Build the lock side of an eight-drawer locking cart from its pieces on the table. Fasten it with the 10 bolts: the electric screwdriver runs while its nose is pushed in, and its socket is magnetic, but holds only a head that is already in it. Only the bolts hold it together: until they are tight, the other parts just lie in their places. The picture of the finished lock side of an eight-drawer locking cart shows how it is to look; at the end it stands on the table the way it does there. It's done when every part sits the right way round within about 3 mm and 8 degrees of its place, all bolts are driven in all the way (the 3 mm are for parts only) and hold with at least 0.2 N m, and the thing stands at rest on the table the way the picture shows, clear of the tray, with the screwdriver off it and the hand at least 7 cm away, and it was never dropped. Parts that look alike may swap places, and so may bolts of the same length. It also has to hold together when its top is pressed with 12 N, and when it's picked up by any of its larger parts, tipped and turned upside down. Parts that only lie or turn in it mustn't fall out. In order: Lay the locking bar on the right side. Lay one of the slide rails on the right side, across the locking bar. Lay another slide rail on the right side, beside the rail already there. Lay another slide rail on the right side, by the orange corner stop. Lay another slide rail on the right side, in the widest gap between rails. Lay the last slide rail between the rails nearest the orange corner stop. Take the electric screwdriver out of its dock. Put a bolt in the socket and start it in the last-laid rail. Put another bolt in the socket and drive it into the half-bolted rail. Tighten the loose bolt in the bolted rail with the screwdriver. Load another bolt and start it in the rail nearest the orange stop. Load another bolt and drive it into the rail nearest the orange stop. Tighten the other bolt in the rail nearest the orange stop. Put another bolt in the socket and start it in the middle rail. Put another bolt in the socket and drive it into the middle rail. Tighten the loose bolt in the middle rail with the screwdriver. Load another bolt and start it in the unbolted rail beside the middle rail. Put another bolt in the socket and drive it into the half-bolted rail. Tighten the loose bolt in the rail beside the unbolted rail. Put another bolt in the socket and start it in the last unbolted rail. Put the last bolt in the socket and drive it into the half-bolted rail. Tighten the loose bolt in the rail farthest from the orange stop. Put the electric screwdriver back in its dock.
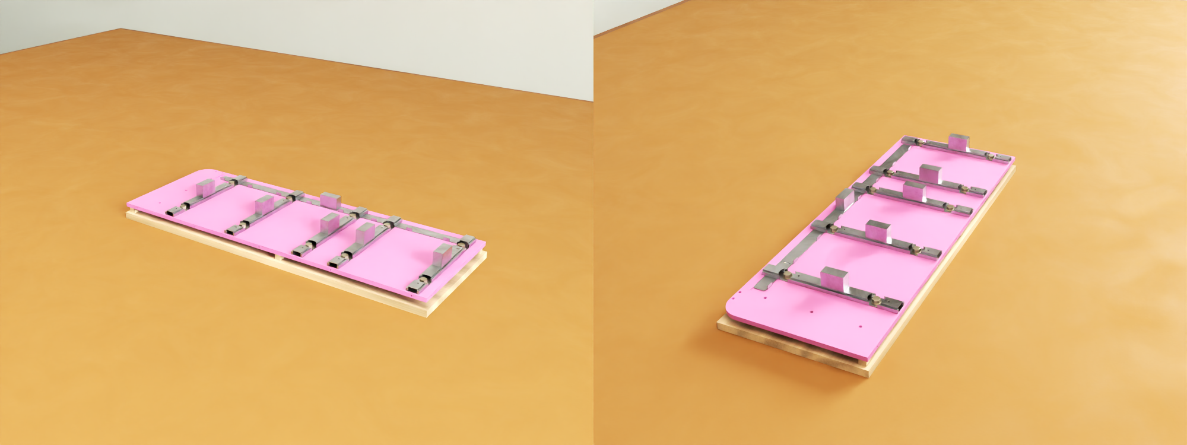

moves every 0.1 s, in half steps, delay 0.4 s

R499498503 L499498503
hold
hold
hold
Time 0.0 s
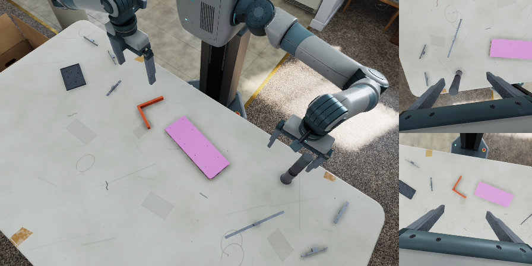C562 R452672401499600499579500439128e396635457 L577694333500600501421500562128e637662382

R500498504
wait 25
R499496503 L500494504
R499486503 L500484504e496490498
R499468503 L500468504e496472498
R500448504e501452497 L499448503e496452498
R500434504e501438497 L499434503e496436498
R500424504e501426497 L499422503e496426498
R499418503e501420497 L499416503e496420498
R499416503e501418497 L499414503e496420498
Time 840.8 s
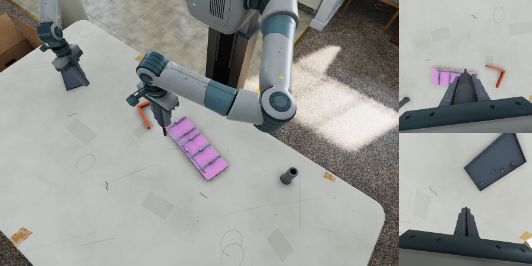C562 R380746444525595481525513596001e370645534 L473701371500600500421500562037e554646348

R599486424442424503500
R599486424440426504500
R598484425438430508500
R598482425436432509500
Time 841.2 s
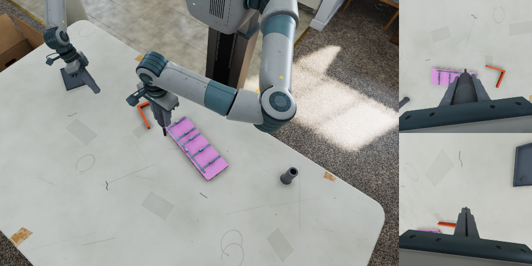C562 R397743430539587470478541588001e370650529 L473701371500600500421500562037e554645348

R598482425433434511500
R598482425431436512500
R596484426427440514500
R596484426427444517500
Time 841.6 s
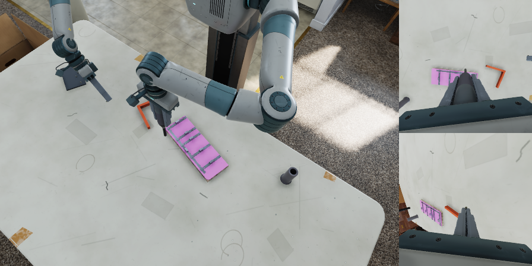C562 R411742420550578462449562560001e372659524 L473701371500600500421500562037e554645348

R596482426425446518500e531578457
R596482426423450519500
R596482426421452520500
R597484428420456521500
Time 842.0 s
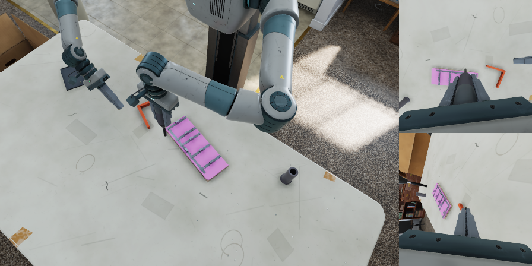C562 R428739406561564453430571506001e375670518 L473701371500600500421500562037e554645348

R597482428417460525500
R594480427417464525500
R590480432419468524500
R584482438425472522500
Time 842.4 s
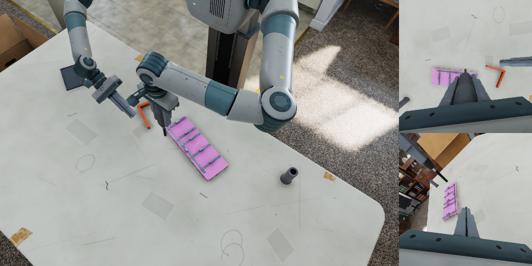C562 R443736394569549447428555458001e381683511 L473701371500600500421500562037e554645348

R579488445437480518500
R574496448452486514500
R566502455471492510500
R557508458
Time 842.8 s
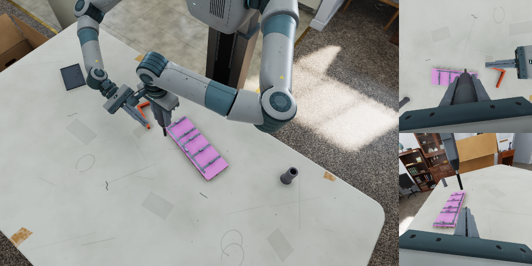C562 R456734384574536443434525429001e391699504 L473701371500600500421500562037e554645348

R544508468495500503500
R530506480
R519502489
hold
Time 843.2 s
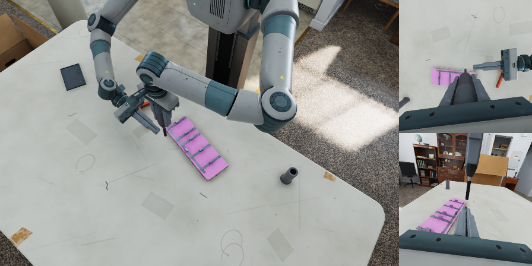C562 R468734374576526441439500421001e400707497 L473701371500600500421500562037e554645348

R505500497
hold
hold
hold
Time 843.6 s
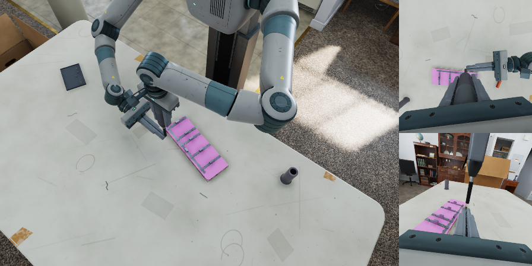C562 R472735371576526441439499421001e402708494 L473701371500600500421500562037e554645348

hold
hold
hold
hold
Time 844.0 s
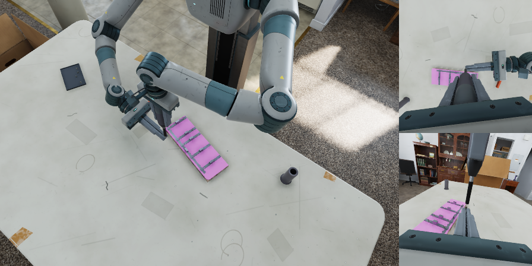C562 R472735371576526441439499421001e403708494 L473701371500600500421500562037e554645348

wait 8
L501498502
L501500502
L501502502
L501504502
R502496503 L502504503
L502506503
L500504504
L500504504
L499504503
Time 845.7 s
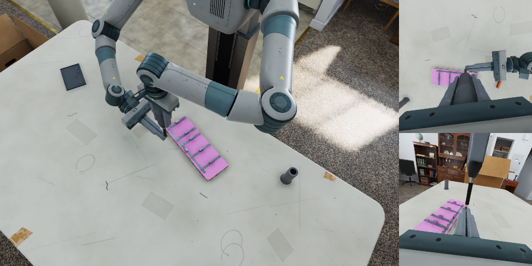C562 R472735371576526441439499421001e403708494 L473702371500600500421500562037e554646348

L501504502
L501506502
L502506503
L502502503
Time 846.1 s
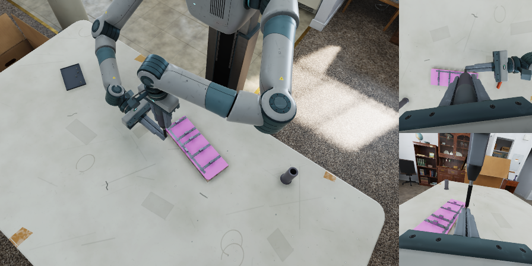C562 R472735371576526441439499421001e402708494 L473703371500600500421500562037e554647348

hold
hold
hold
hold
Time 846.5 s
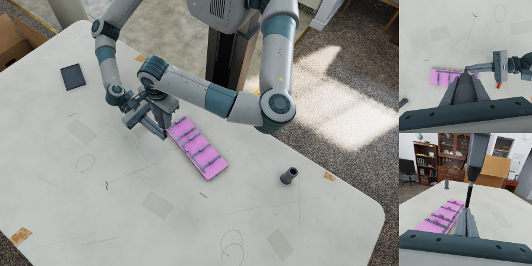C562 R472735371576527441439499421001e402708494 L473704371500600500421500562037e554647348

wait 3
Le495518503
hold
R500494500496500498500
R502494499494500494500 L501502502
R503494501490500487500 L501504502
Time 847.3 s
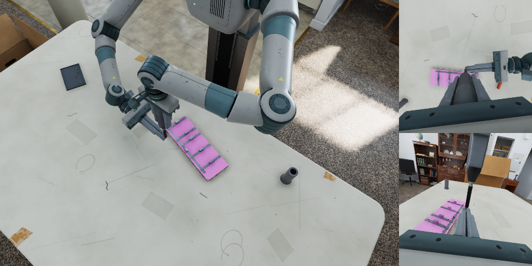C562 R472735371576527441439499421001e402708494 L473704371500600500421500562037e554648348

R504494500486500483500 L503506501
R505494501483500478500 L503508501
R504494500482502476500 L502508499
R505494501482500476500 L502508499
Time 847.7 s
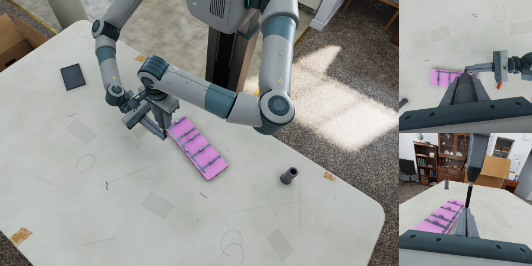C562 R472735371576525441439499421001e404709494 L473704371500600500421500562037e554649348

R504492502485500481500
R504492502488500486500
hold
L503498501
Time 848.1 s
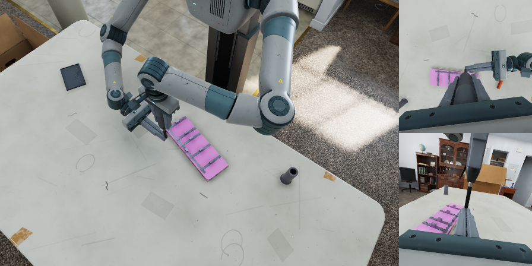C562 R473735370578512439439499421001e413718496 L473705371500600501421500562037e554650348

L501496502
L501494502
hold
L499496503
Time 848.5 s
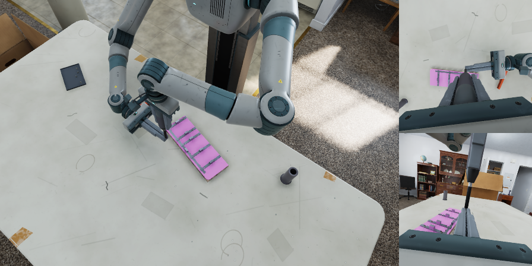C562 R473735370579503438438499421002e417721496 L473705370500600501421500562037e554650348

hold
hold
R501496502
hold
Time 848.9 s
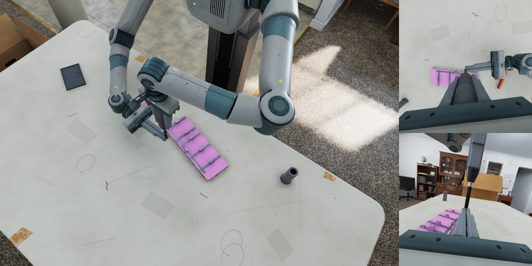C562 R473735370579503438438499421001e417721496 L473705370501600501421500562037e554649348

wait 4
R502496503499500498514
hold
hold
hold
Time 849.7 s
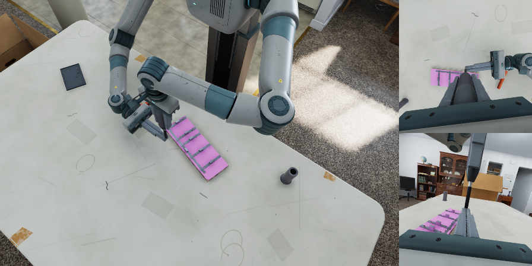C562 R473735370579502438438499421001e417721496 L473705370501600500421500562037e554649348

L501494502
R499500503
hold
hold
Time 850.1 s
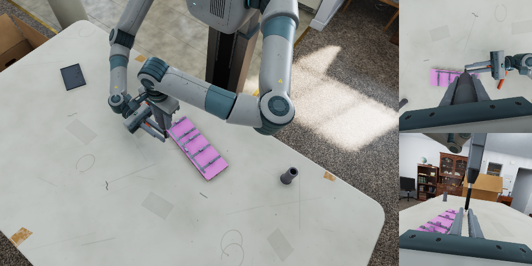C562 R473734370579502438438499421014e417722496 L473705370500600500421500562037e554650348

hold
hold
hold
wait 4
R501498502
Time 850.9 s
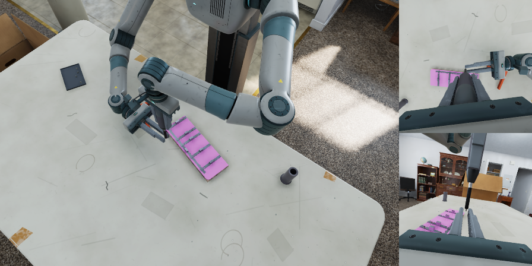C562 R473735370579502438438499421014e417722496 L473705370500600500421500562037e554650348

Re492496493
Re476482491
Re460466486
Re450454481
Re449448479
Re451446475
Re455446473
Re459446473
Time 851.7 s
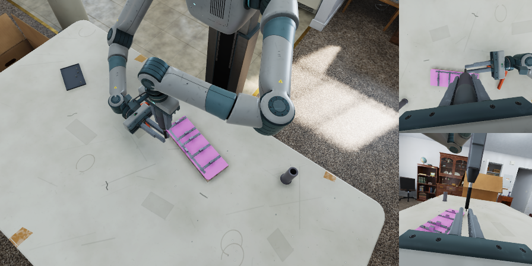C562 R473735370579501438438499421014e412718495 L473705370500600500421500562037e554650348

Re462448471
Re466448469
Re469448467
Re473446465
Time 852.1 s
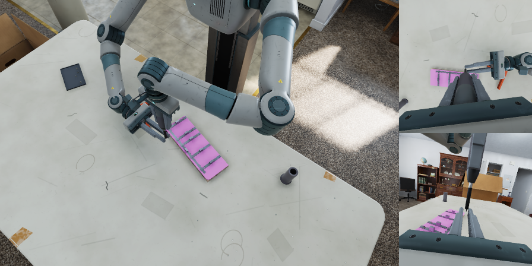C562 R473735370579501438438499421014e404709492 L473705370500600500421500562037e554650348

Re477446465
Re481446463
Re482446462
Re485446458
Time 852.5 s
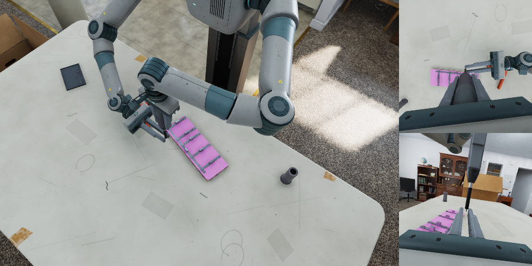C562 R473735370579501438438499421014e399701488 L473705370500600500421500562037e554650348

Re488446456
Re492444454
Re495442452
Re497444451
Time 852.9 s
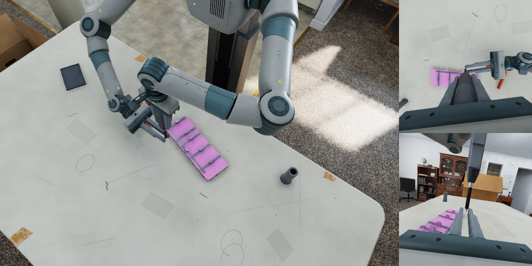C562 R474735371579501438438499421014e396693482 L473705370501600501421500562037e554650348

hold
hold
hold
hold
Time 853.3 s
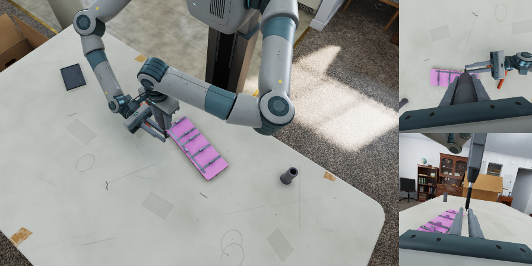C562 R474735371579501438438500421015e394684476 L473705370501600501421500562037e554650348

hold
hold
hold
hold
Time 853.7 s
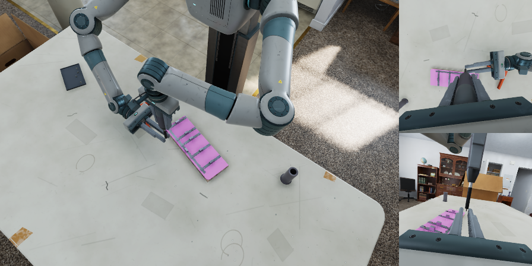C562 R474735371579501438438500421015e394681474 L473705370500600501421500562037e554650348

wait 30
R499498505
R490500510
R479502519e493504516 L501490502
R468502528 L501482502
R467502531501498502500 L502476503
R478500526 L503480505
R500504523502492508485 L513494506
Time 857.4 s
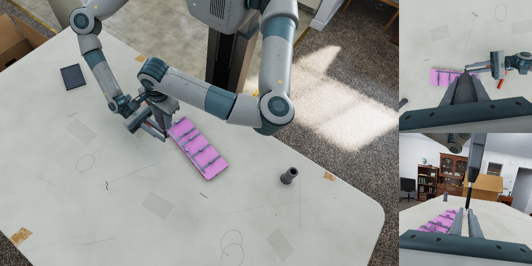C562 R473735371579501439439500421014e393681475 L473705370500600501421499562037e554650348

R525512527507484517500 L527516507
R548522539513470530500e499444459 L546540512
R570532557518456543500 L565560520
R581538573520446551500e517398414 L575568526
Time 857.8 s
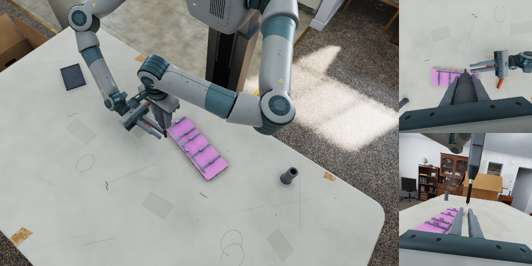C562 R468736376580503440440500420000e391680478 L473703371500600500421500562037e554649348

R586542582522442554500 L575566526
R574544577522446550500e550398395 L561562522502500499500
R558548564517454541500e554428409 L544560516
R536550546513468530500e546472436 L527554510
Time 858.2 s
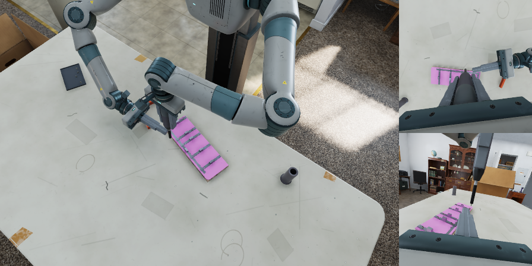C562 R478740383588523457457496410000e391669470 L482711373500600500421500562037e562654347

R519552528507480517500e532514468 L513546506
R506544515 L505530504
R500534507502496503500 L502518503
R500520504
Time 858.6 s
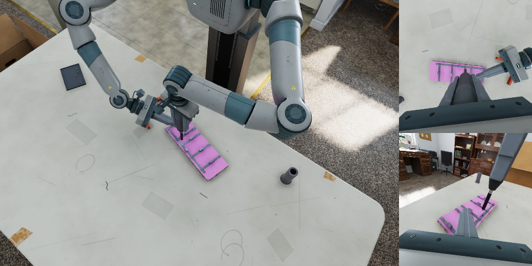C562 R488747393587545482481498402000e398657457 L490720375500600501421500562037e570659348

L502502503
hold
hold
L499496503
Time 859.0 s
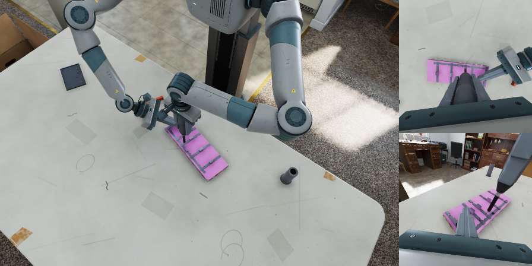C562 R489754395586550488487500401000e400660455 L491726376500600501421500562037e571662349

hold
hold
hold
hold
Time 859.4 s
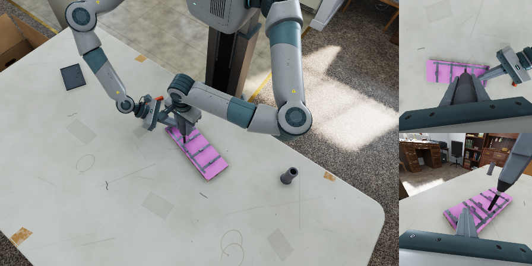C562 R489755395586550489487500401000e400661455 L491727376500600501421500562037e571662349

hold
hold
hold
hold
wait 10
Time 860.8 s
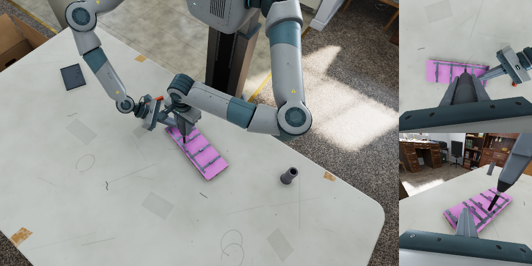C562 R489755395586550488487500401000e400661455 L491727376500600501421500562037e571662349

hold
hold
hold
hold
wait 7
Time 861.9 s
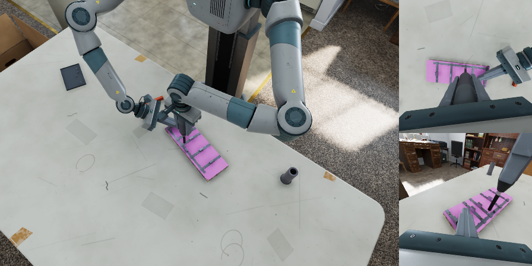C562 R489755395586550488487500401000e400661455 L491727376500600501421500562037e571662349

hold
hold
hold
hold
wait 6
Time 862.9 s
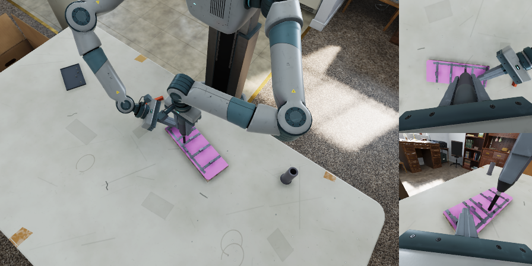C562 R489755395586550488487500401000e400661455 L491727376500600501421500562037e571662349

R499502503 L499498503
R499504503
R499506503 L499502503
R499506503
R499508503 L499502503
R499508503 L499502503
R499510503 L499502503
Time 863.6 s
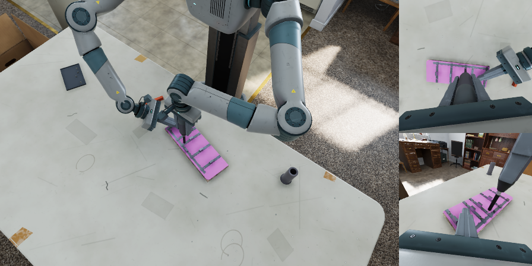C562 R489756395586550488487500401000e400661455 L491727376500600501421500562037e571662349

L499502503
L498502501
R500508504 L498502501
L500502500
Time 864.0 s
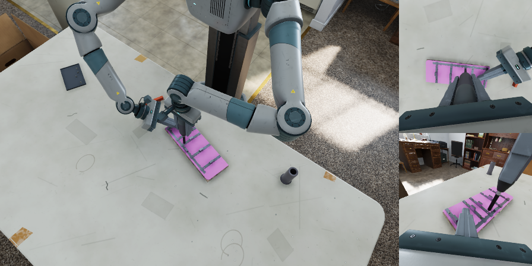C562 R489756395586550488487499401000e401662455 L491728376500600501421500562037e571663349

R500506504 L501502502
L501502502
L499502503
L499502503
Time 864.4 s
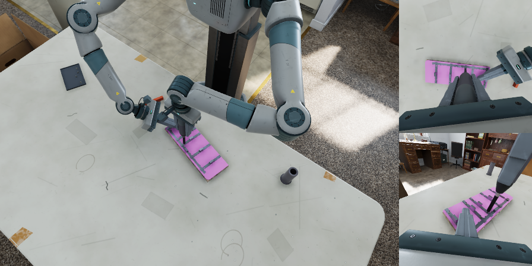C562 R489756395586549488487499401000e401663455 L491729376500600501421500562037e571664349

L499502503
hold
hold
hold
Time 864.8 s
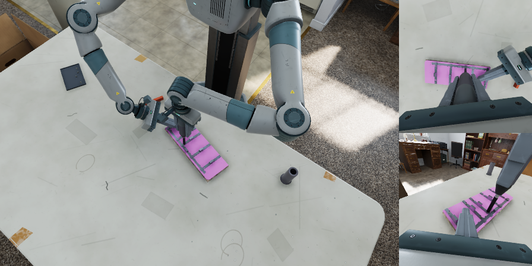C562 R489756395586549488487499401000e400663455 L491730376500600501421500562037e571664349

hold
hold
hold
Re475598572 Le500520504
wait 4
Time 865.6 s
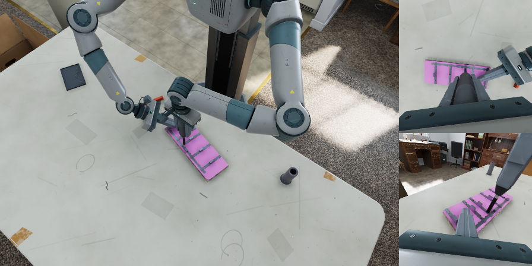C562 R489756395586549488487499401000e400664456 L491731376500600501421500562037e571665349

hold
hold
hold
hold
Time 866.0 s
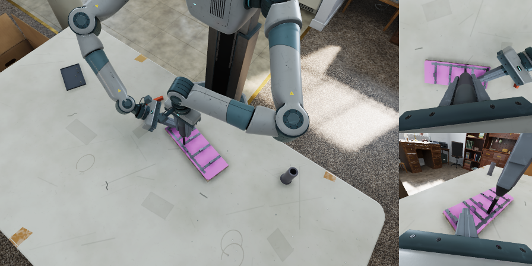C562 R489756395586550488487499401000e397674464 L491731376500600501421500562037e571666350

hold
L499502503
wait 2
L499502503
L501504502
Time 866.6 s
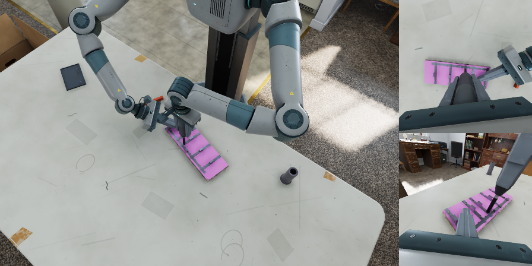C562 R489756395586550488487499401000e397674465 L491731376500600501421500562037e571667350

hold
hold
hold
hold
hold
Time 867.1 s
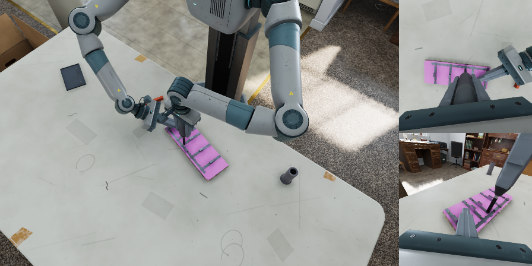C562 R489756395586550488487499401000e397675465 L491731376500600501421500562037e571667350

hold
L499504503
hold
hold
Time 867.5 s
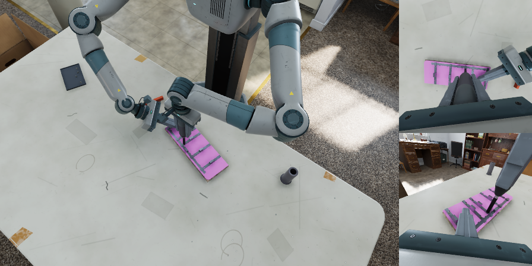C562 R489756395586550488487499401000e397675465 L491731376500600501421500562037e571667350

hold
hold
hold
L501504502
